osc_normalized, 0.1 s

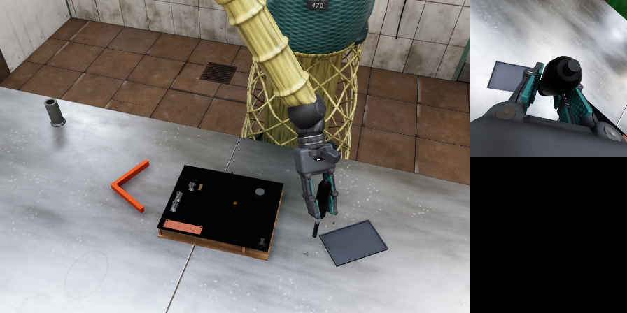R 756 38 917, 60 25 -76, 37 -93 -2, 29. Base. Camera 1410 -82 1762, -68 -9 -73, -13 99 0

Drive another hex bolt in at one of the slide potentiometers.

[-0.006, -0.001, -0.019, 0.000, 0.000, 0.000, 1.00, 0.000, 0.000, 0.000]
